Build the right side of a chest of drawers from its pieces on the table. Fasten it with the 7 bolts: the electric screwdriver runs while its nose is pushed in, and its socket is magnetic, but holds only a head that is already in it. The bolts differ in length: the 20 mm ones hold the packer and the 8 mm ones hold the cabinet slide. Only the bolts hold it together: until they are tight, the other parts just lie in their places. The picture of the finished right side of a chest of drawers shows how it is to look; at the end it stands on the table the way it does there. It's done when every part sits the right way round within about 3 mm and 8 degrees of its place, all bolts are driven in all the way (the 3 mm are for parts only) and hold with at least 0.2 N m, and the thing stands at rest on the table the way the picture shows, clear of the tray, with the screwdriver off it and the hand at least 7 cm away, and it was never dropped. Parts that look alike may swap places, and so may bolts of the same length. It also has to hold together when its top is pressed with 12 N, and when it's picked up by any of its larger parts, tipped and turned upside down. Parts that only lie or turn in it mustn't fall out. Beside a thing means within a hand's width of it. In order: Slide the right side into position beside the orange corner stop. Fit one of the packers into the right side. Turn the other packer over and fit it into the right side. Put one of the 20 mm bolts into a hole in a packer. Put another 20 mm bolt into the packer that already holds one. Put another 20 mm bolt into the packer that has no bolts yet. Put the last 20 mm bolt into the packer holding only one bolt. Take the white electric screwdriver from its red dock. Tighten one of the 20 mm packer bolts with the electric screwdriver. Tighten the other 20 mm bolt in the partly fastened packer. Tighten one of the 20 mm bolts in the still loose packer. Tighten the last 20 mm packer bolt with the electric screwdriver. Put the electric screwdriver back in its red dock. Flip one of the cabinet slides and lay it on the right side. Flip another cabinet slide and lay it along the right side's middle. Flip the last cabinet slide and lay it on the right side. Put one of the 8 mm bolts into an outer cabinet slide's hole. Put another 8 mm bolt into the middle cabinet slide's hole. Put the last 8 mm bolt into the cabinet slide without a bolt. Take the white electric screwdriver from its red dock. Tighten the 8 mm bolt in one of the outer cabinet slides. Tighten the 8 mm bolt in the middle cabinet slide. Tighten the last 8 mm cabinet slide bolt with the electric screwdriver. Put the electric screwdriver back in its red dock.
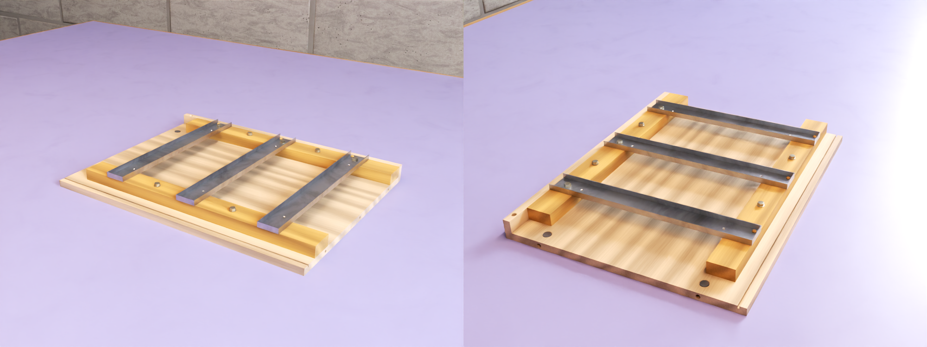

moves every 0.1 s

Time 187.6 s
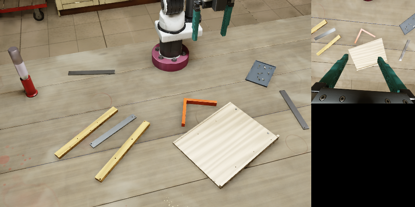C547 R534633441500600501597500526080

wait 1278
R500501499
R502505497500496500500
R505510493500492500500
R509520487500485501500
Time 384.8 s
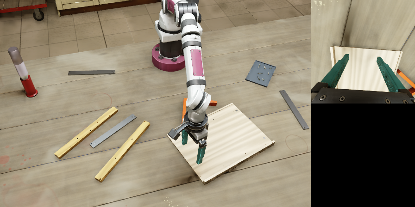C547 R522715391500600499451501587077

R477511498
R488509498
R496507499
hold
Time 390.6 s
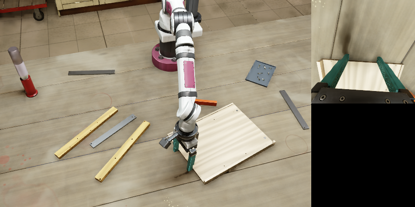C547 R517725391499600499451500587077

R512501507500500499500
R516501509
R518501510
R519501511
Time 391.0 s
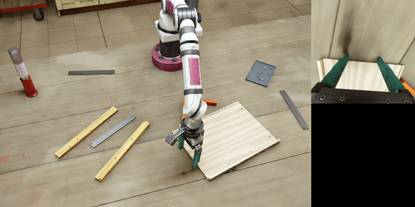C547 R522725394499600499451500587077

R518501510
R519501511
R519501511
R518501511
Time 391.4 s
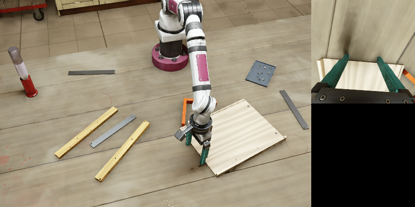C547 R529725398499600499451501587077

R517502511
R517502510
R518502510
R519502511
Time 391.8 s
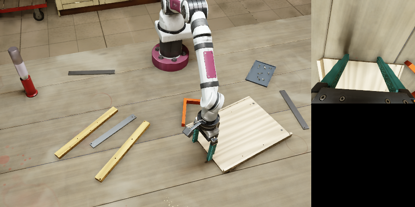C547 R534725401498600499451500587077

R519501512
R518501510
R516501509
R512501507
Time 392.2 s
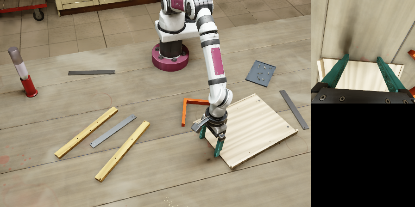C547 R542725405499600499451501587077

R509501506
hold
hold
R501500500
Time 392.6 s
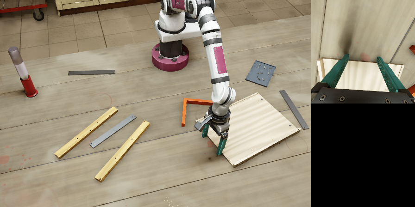C547 R544725407499600499451500587077

R500497499
R499490499
R498485499
R499486500
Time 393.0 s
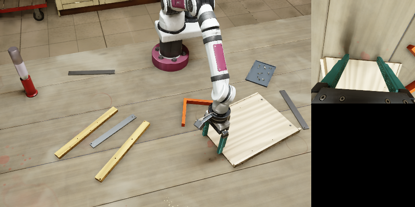C547 R544722406499600499451501587077

R500490500
hold
R500498500
hold
